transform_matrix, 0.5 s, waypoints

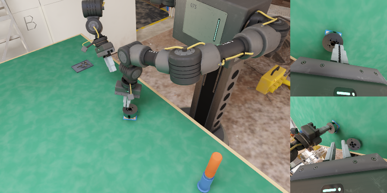R 488 -206 179, 0 58 -81, 2 -81 -58, 20. L 518 -57 77, 11 -9 -99, 71 -69 14, 3. Base. Camera 885 548 827, -44 -56 -71, -78 62 0
right matrix: 1.000 0.021 0.003 0.488 0.015 -0.813 0.583 -0.206 0.014 -0.582 -0.813 0.179; gripper: 0.020
left matrix: 0.693 0.712 0.108 0.518 0.721 -0.688 -0.086 -0.057 0.013 0.137 -0.990 0.077; gripper: 0.003
base: 0.000 0.000 0.000

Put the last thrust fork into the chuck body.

right matrix: 1.000 0.002 0.003 0.488 0.000 -0.817 0.576 -0.206 0.003 -0.576 -0.817 0.180; gripper: 0.019
left matrix: 0.695 0.711 0.107 0.518 0.719 -0.690 -0.088 -0.056 0.011 0.138 -0.990 0.075; gripper: 0.000
